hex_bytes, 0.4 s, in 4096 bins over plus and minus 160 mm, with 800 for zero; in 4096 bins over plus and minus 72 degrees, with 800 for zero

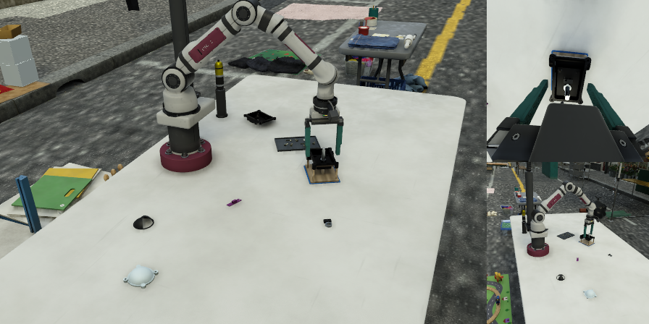R 214 696 1346, 0 100 0, 100 0 5, 80. Camera 1535, -2 47 88, 100 4 0

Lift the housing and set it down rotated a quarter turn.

8078068B6800800800000
